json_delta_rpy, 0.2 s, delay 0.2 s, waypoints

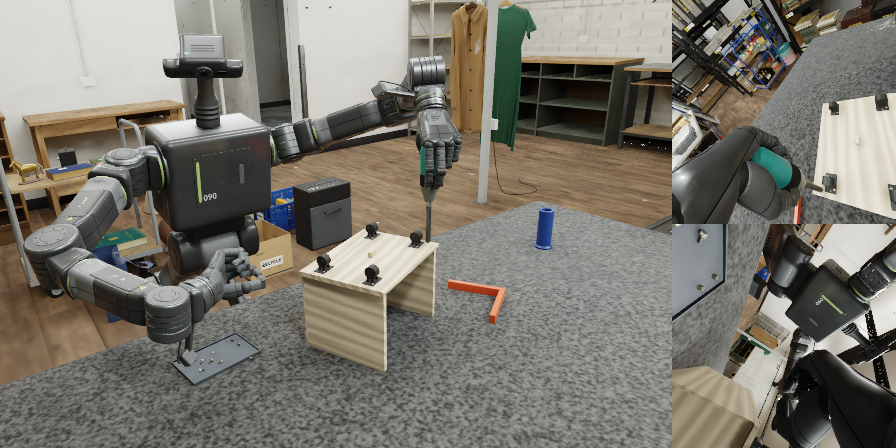R 516 -105 166, 15 99 -7, -99 16 4, 1, tips 18 35 106, 18 59 108, 6 43 74, -10 40 66, -21 39 60. L 619 224 307, 0 -1 -100, -87 50 0, 29, tips 15 -23 124, 23 -66 125, 6 -67 125, -10 -43 56, -22 -42 51. Base. Camera 1336 -492 600, -77 53 -35, 57 82 -4

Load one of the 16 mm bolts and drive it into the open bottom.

{"right": {"position": {"x": 0.9, "y": 0.5, "z": 0.0}, "rotation": {"roll": -0.8, "pitch": 0.1, "yaw": 0.0}, "thumb": {"thumb_x": 0.0, "thumb_y": 0.1, "thumb_z": 0.0}, "index": {"index_x": 0.0, "index_y": 0.5, "index_z": 0.2}, "middle": {"middle_x": -0.1, "middle_y": 0.0, "middle_z": 0.1}, "ring": {"ring_x": 0.0, "ring_y": 0.0, "ring_z": 0.1}, "little": {"little_x": -0.1, "little_y": 0.3, "little_z": -0.6}}, "left": {"position": {"x": 0.3, "y": 0.4, "z": -4.6}, "rotation": {"roll": 0.1, "pitch": 0.2, "yaw": -0.1}, "grip": 0.15, "thumb": {"thumb_x": 2.7, "thumb_y": -27.1, "thumb_z": -8.0}, "index": {"index_x": -1.7, "index_y": 14.5, "index_z": -5.0}, "middle": {"middle_x": 0.0, "middle_y": 11.5, "middle_z": -4.0}, "ring": {"ring_x": -0.1, "ring_y": 0.5, "ring_z": 0.2}, "little": {"little_x": 0.6, "little_y": 0.7, "little_z": 0.3}}, "base": {"forward": -0.1, "left": -0.4, "turn_left": 0.0}}
